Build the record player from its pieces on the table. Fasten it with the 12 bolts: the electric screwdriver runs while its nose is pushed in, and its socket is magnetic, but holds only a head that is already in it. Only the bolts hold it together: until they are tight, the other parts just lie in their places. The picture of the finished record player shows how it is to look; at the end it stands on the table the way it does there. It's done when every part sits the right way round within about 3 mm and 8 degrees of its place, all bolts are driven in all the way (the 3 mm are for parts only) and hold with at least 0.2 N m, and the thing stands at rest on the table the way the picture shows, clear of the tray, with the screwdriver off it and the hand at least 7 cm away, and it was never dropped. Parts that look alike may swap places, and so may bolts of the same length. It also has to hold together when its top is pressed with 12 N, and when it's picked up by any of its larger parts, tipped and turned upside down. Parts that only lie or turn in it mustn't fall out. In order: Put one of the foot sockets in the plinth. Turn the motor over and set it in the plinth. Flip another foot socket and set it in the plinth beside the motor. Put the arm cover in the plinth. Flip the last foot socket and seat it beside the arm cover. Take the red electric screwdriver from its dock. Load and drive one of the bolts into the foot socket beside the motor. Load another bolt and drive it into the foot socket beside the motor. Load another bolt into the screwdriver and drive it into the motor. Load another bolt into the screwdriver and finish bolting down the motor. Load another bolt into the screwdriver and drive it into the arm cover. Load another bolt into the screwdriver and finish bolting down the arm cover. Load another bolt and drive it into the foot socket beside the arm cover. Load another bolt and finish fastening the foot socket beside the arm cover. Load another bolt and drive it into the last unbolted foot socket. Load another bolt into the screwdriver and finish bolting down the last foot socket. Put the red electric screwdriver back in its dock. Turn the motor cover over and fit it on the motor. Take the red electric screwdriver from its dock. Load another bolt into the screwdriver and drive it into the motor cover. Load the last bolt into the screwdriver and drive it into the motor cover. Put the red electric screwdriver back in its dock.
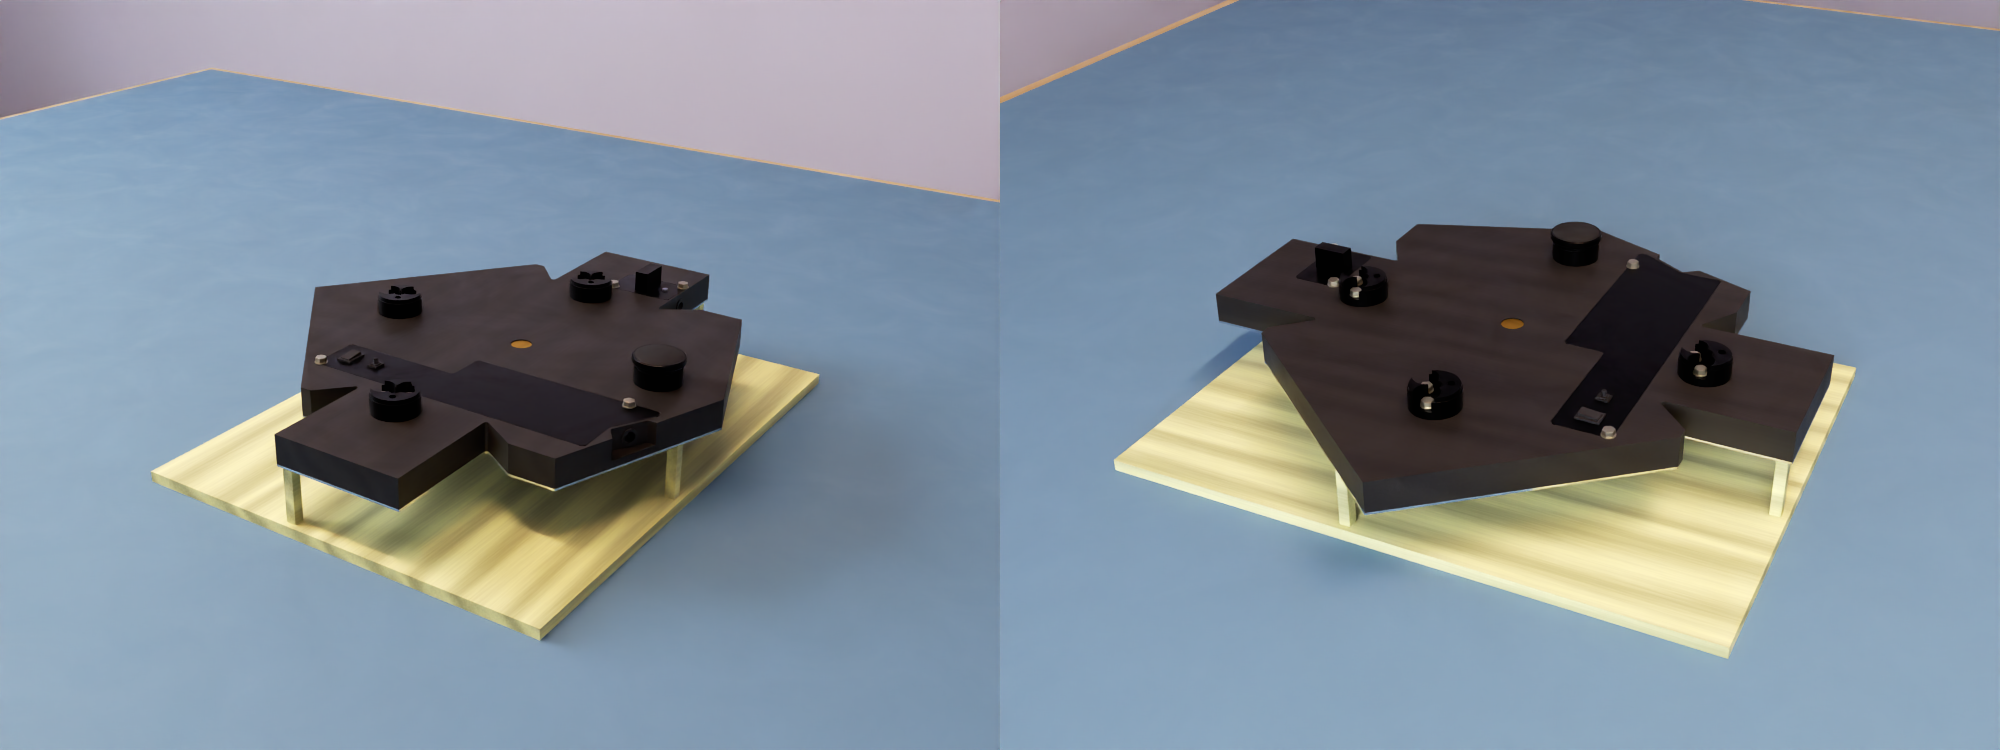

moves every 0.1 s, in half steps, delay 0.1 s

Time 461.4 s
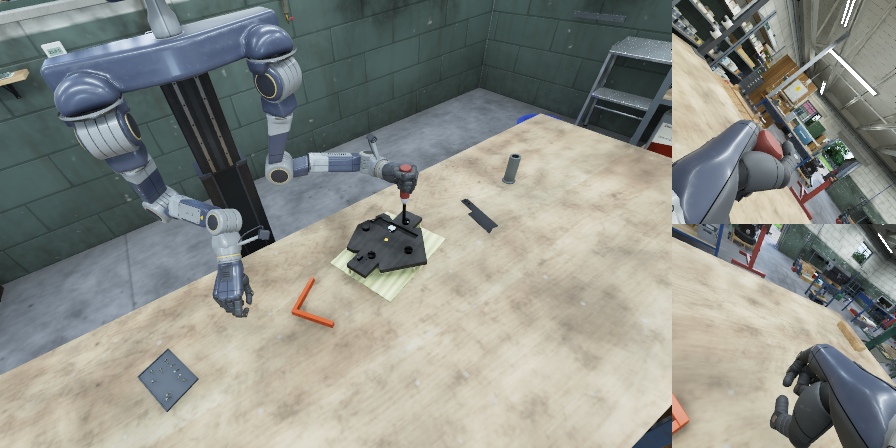C543 R412678364509599487493488401005t518533606i518561608m506544574r490540566l479539559e347641444 L530642436493491401401511506000t537435602i520466573m506467572r491471567l480472566e431644479

R417502444497530496500 L500510502
R421504441497532496500 Ll498490482
R425510442497536496500
R434514449497542494500
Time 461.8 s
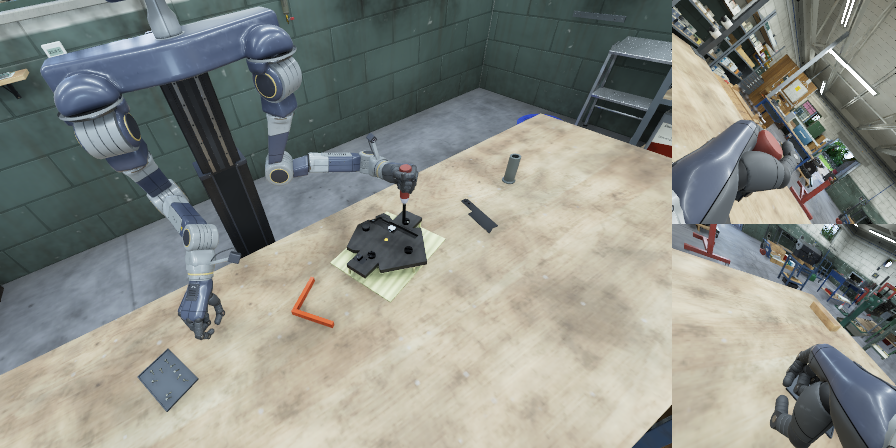C543 R394679351509598483468487406005t518533606i518561608m506544574r490540566l479539559e350641446 L529642436493491401401511506000t537435602i520466573m506467572r491471567l479472566e431644479

R443520456495550495500
R450528463495556495500
R457532468497560492500 Ll499489482
R457534470497564490500 Lm499489482r499485487
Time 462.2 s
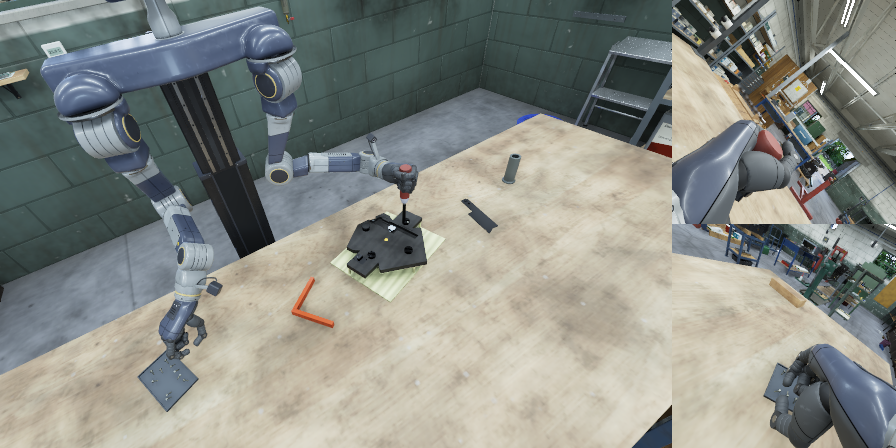C543 R382685342506597477432488427005t518533606i518561608m506544574r490540566l479539559e354644439 L529642436493491401401511506000t537435602i520466573m506467572r491471567l479472566e431644479

R457536470495564493500
R457536470495564493500
R455536470497564490500 Lm500489482
R455536468497564490500
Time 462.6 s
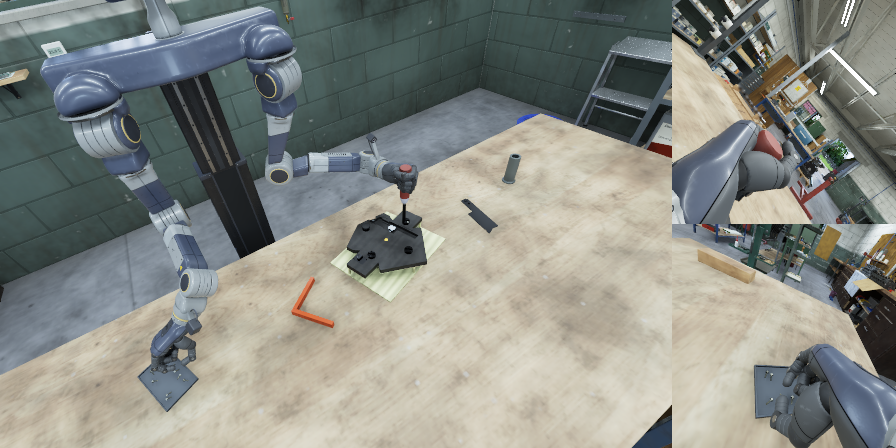C543 R372693334501596472405491469005t518533606i518561608m506544574r490540566l479539559e356647424 L529642436493491401401511506000t537435602i520466573m505467572r492471567l480472566e431644479

R459534468497562492500
R466528473497554492500 L500508502
R475522481497544494500
R482516488499530496500
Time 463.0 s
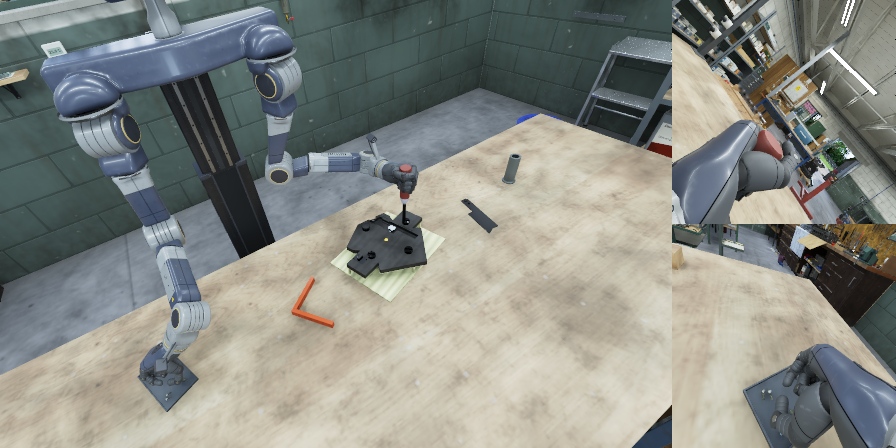C543 R364700328494595471401497510005t518533606i518561608m506544574r490540566l479539559e358646409 L530642435493491401401511506000t537435602i520466573m505467572r492471567l480472566e431644479

R489510494500518498500
R496504499500508498500
Lr498486487
hold
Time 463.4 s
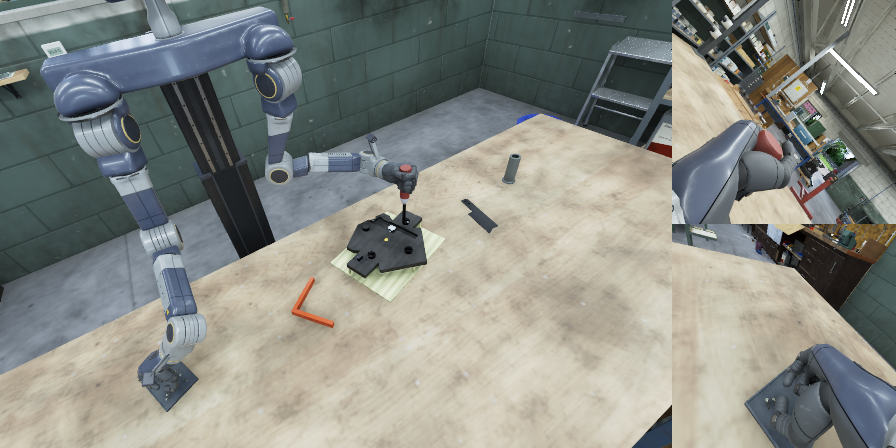C543 R363702327493596471402498518005t518533606i518561608m506544574r490540566l479539559e358645406 L529642436493491401401511506000t537435602i520466573m505467572r491471567l480472566e431644479

L500510502
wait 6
Lm501489482
hold
Lt496493496
Lm500489482
hold
hold
hold
hold
hold
R502506500500502500500
R502514500500504500500
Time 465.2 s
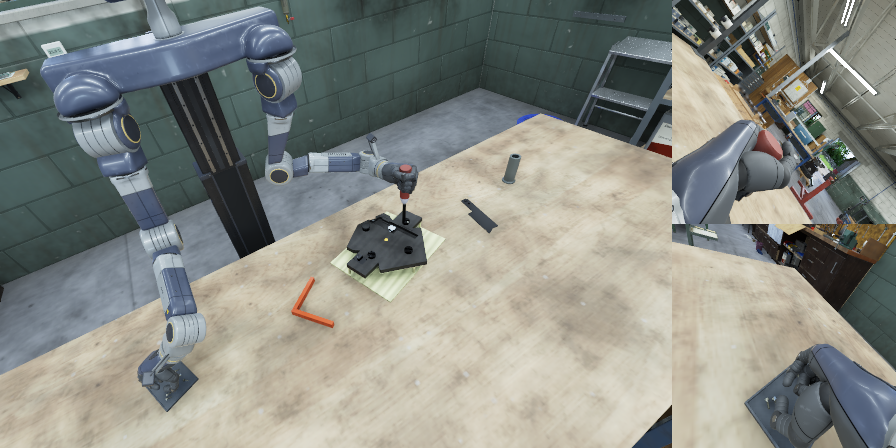C543 R363702327493596472402498518005t518533606i518561608m506544574r490540566l479539559e358645405 L529642435493491401401511506000t536435602i519466573m506467572r491471567l480472566e431644479

R504522499500504500500 Lt497494496
R504526499500504500500
R504520501 Lr498486486
R503510504
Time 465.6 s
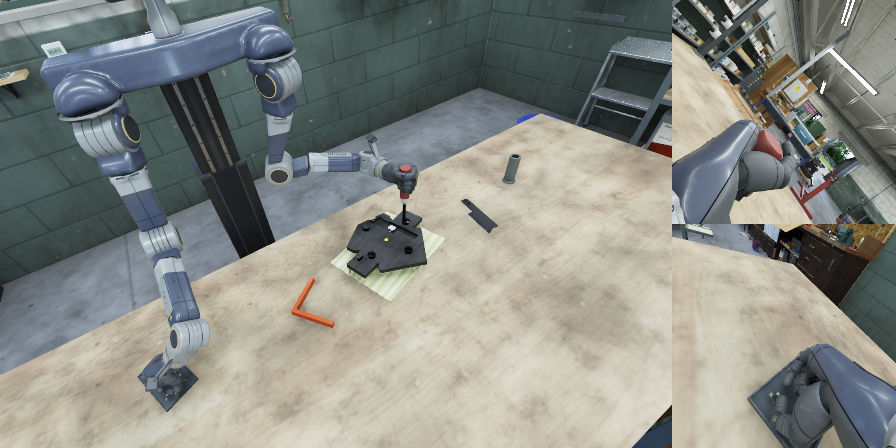C543 R363707327492596472402498521005t518533606i518561608m506544574r490540566l479539559e359645403 L529642435493491401401511506000t536435602i519466573m506467572r491471567l480472566e431644479

R501504504
Lt498494496
Rt499500501
hold
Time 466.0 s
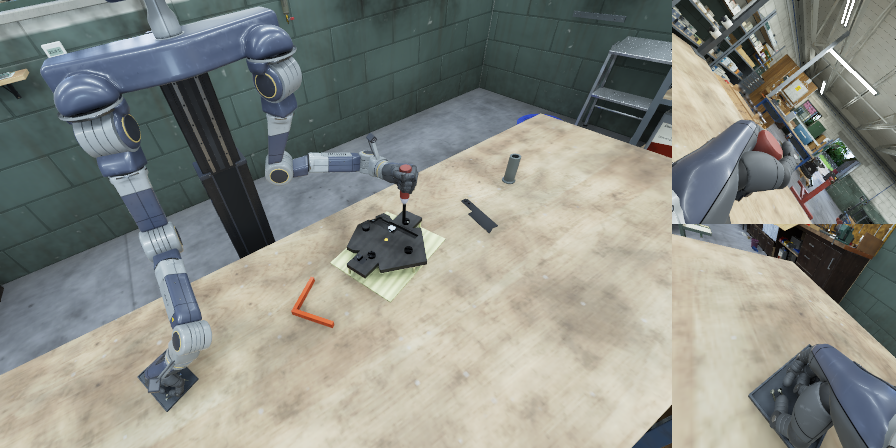C543 R363708327492596472402498521005t518533606i518561608m506544574r490540566l479539559e359645403 L529642435493491401401511506000t537435601i519466573m506467572r491471567l480472566e431644479

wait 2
Rt499500501
R500504500 Lr498485487
hold
R500506502t499500501
R500508502
L500510502
Rt499499501 Lt497493497
R498506502i500499500 Lm499489482
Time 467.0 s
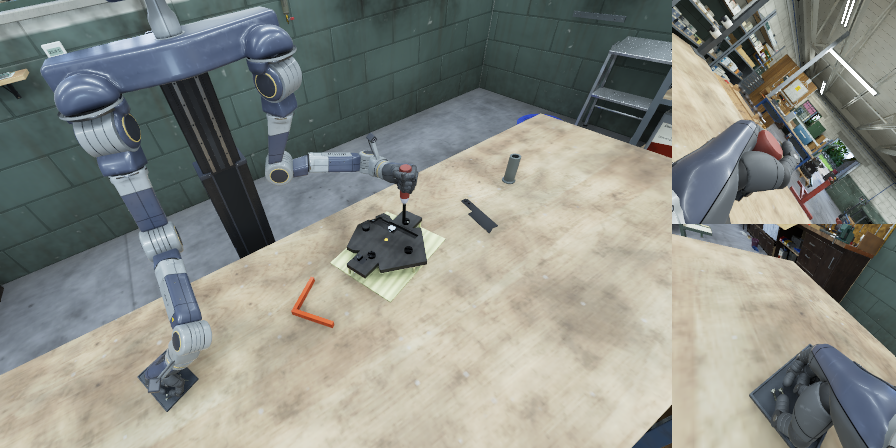C543 R364708327493596471402499521004t517534606i518561608m506544574r490540566l479539559e359645403 L529642436493491401401511506000t537435602i519466573m505467572r491471567l480472566e431644479

Rt500504501i501495500
Ri500495500
Ri500495500 Lm500489482
R498504502i500495500
Ri501495500
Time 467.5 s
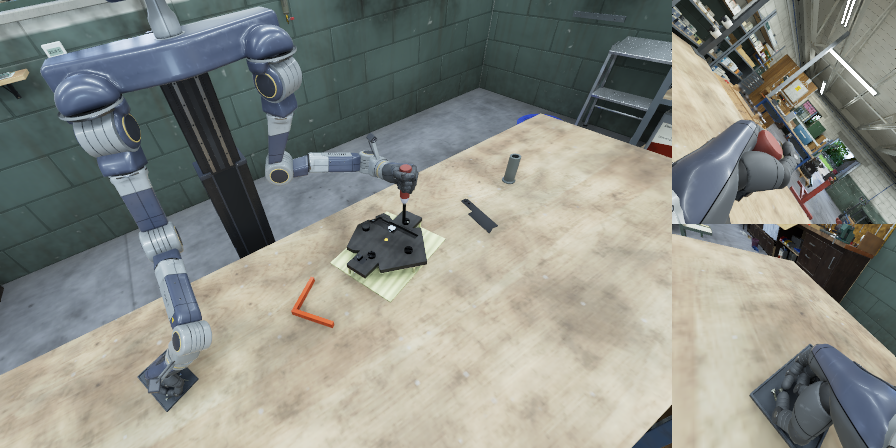C543 R364708327492596472402498521000t518538606i519555608m506544574r490540566l479539559e359645403 L530642436493491401401511506000t537435603i519466573m505467572r491471567l480472566e431644479

Rt499501500 L500508502
Rt499502500 Lt497493495l498490482
Rt500503500
Rt500499500
